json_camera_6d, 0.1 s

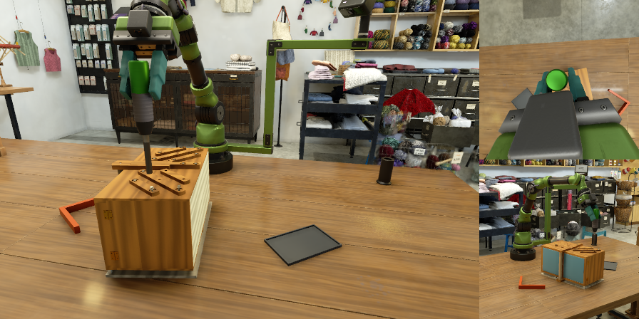R -158 -112 464, -3 96 -27, -100 -2 6, 35. Camera 400, 1 -95 -33
{"arm": {"position": [-0.158, -0.112, 0.464], "rotation": [-0.054, -0.268, -0.962, -0.998, -0.015, 0.060], "gripper": 0.035}}

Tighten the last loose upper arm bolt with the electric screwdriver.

{"arm": {"position": [-0.156, -0.108, 0.464], "rotation": [-0.052, -0.271, -0.961, -0.998, -0.014, 0.058], "gripper": 0.025}}
